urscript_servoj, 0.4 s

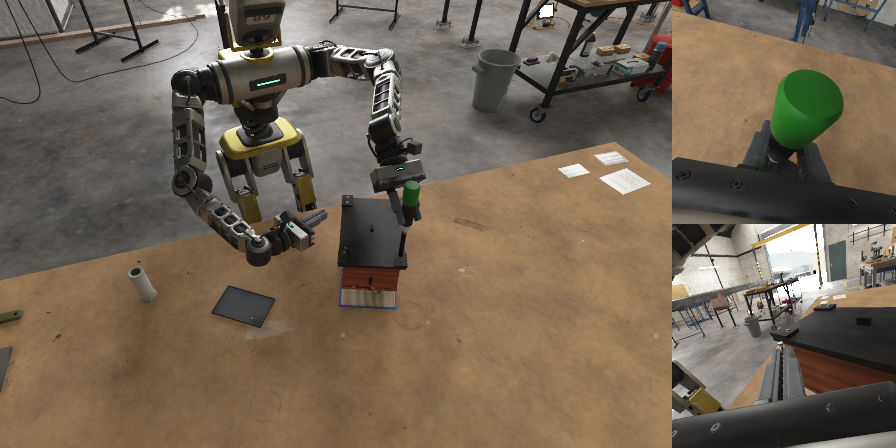R joints 57 21 -56 48 -39 85 -96, 516 -30 195, -25 97 -7, 97 25 0, 2. L joints 106 11 -113 51 -97 40 42, 742 76 331, 78 -14 -61, -17 -98 0, 29. Torso joints 403. Base. Camera 1238 -380 960, -62 34 -71, 48 88 0
servoj([1.0006, 0.3643, -0.9797, 0.8339, -0.6776, 1.4769, -1.6727]) # right
rq_move(251) # right
servoj([1.8587, 0.1836, -1.9788, 0.8863, -1.6933, 0.7041, 0.7363]) # left
rq_move(188) # left
set_torso([0.403])
set_base([0.000, 0.000, 0.0000])

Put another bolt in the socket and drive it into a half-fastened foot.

rq_move(247) # right
servoj([1.9711, 0.2203, -1.9695, 1.0380, -1.7061, 0.7904, 0.8271]) # left
rq_move(255) # left
set_base([0.000, 0.000, -0.0003])
